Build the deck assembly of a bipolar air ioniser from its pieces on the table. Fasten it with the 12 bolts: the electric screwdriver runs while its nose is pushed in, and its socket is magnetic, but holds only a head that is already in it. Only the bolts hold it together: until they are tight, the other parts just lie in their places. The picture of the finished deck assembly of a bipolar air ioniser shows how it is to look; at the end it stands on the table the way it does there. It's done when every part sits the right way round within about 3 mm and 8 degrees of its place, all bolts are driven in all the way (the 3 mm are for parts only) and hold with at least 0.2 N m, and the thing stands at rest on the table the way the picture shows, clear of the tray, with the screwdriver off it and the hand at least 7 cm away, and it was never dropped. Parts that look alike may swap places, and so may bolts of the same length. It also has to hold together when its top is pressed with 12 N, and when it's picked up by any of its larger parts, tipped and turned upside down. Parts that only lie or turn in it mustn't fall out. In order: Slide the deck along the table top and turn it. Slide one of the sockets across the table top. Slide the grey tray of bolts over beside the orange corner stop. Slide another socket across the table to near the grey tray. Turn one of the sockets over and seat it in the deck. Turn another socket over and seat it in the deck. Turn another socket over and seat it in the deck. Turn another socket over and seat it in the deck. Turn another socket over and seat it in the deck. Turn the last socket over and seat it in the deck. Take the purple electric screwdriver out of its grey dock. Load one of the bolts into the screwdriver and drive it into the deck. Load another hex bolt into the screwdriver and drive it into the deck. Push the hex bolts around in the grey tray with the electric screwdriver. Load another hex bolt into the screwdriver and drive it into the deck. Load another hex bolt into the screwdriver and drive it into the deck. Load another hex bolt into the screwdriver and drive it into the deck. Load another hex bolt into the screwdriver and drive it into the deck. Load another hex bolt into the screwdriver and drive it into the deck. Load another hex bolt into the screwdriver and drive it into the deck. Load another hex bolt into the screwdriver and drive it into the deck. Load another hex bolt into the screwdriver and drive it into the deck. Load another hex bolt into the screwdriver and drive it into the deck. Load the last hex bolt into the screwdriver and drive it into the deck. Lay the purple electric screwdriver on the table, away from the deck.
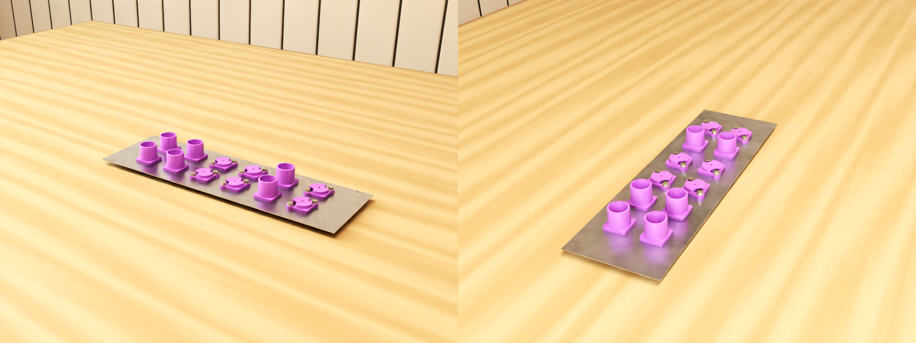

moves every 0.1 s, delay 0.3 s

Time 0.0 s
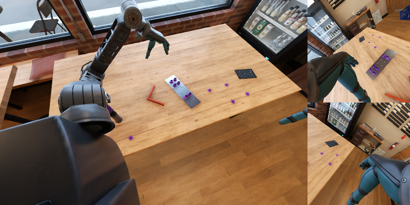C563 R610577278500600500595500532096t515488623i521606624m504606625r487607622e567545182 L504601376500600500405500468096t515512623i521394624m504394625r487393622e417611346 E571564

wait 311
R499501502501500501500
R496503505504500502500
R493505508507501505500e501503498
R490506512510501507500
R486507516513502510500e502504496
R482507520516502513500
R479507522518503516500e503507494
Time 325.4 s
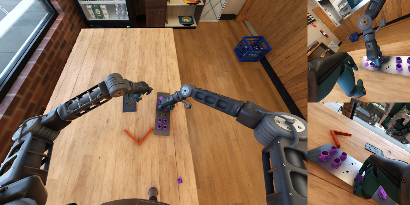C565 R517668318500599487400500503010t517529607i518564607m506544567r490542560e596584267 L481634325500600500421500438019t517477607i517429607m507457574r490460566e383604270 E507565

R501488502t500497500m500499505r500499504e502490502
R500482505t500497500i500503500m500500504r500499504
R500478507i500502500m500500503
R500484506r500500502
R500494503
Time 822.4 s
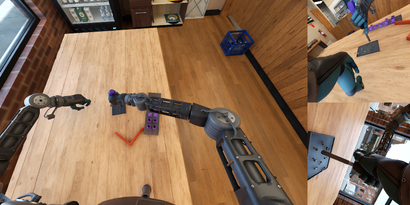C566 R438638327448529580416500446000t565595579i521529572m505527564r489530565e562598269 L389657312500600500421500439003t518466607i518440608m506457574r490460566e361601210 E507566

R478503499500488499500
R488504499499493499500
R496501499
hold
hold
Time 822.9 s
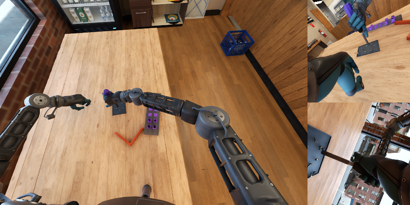C566 R428640332433529568429500430000t565595579i521529572m505527564r488530565e552597276 L391659317500600500421500439003t518466607i518440608m506457574r490460566e363602216 E507566

hold
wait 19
R499500500
R498503498
R496505496
R496506495500500500500
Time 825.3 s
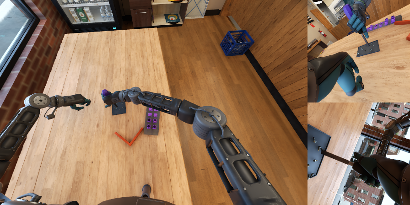C566 R426639326432529568429499430000t565595579i521529572m505527564r488530565e550595270 L389657312500600500421500439003t518466607i518440608m506457574r490460566e361601210 E507566

R496505495
hold
hold
hold
hold
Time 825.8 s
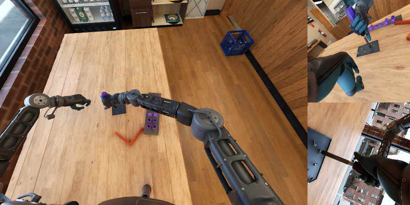C566 R424641323432529568429499429000t565595579i521529572m505527564r489530565e548598269 L389657311500600500421500439003t518466607i518440608m506457574r490460566e361601210 E507566

hold
R500500500
R500501500
R500502500
hold
R500501500
R500502500
R500502500
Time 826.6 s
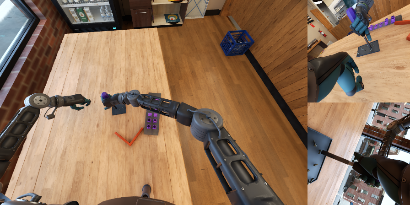C566 R424642323432529568429499429000t565595579i521529572m505527564r488530565e548598268 L389657312500600500421500439003t518466607i518440608m506457574r490460566e361601210 E507566

R500501501
R500501501
R500499500
hold
hold
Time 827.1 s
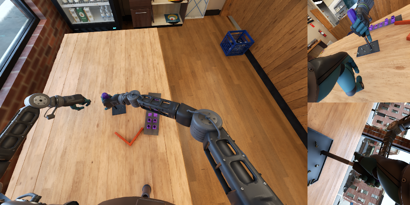C566 R424643324432529568429499430000t565595579i521529572m505527564r488530565e548599268 L389657312500600500421500439003t518466607i518440608m506457574r490460566e361601210 E507566

hold
hold
hold
hold
R502500501
R507499501
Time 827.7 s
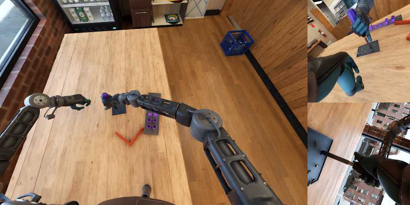C566 R424643323432529568429499429000t565595579i521529572m505527564r488530565e548599268 L389657312500600500421500439003t518466607i518440608m506457574r490460566e361601210 E507566

R511499500
R513500500
R513500501
R513499501
R512498501
R510495500
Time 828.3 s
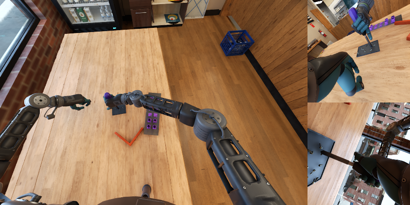C566 R430643324432529568429499430000t565595579i521529572m505527564r488530565e554599269 L389657312500600500421500439003t518466607i518440608m506457574r490460566e361601210 E507566

R507492500
R503487500
R500485500
hold
hold
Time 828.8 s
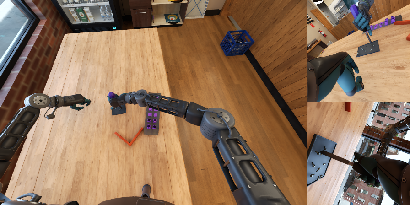C566 R434641324432529568429499430000t565595579i521529572m505527564r488530565e559597270 L389657312500600500421500439003t518466607i518440608m506457574r490460566e361601210 E507566

R500499500
hold
hold
hold
R500500500
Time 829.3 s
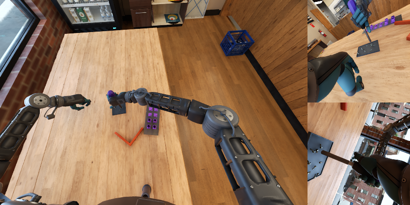C566 R434637324432529568429499430000t565595579i521529572m505527564r488530565e560595270 L389657311500600500421500439003t518466607i518440608m506457574r490460566e361601210 E507566

hold
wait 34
R497500506500505500500
R493500515500512500500
R489499520499516499500
R488499523499518499500
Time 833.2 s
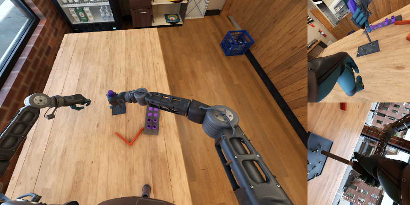C566 R434637325434528570427499432000t565595579i521529572m505527564r488530565e559595270 L389657312500600500421500439003t518466607i518440608m506457574r490460566e361601210 E507566

R488499525500518500500
R489499526500519500500
R489498526500519500500
R489498525500519499500
R490501522500517499500
